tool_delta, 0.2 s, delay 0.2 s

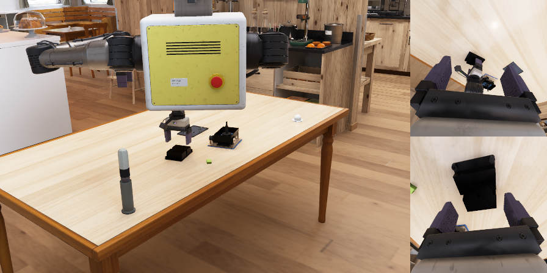R -136 659 1776, 0 100 0, -93 0 38, 88. L -346 390 1770, 0 100 0, 4 0 100, 94. Base. Camera 733, -1 34 94, 100 3 0

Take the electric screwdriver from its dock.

R502499497500500499460 L500500500 B500500500
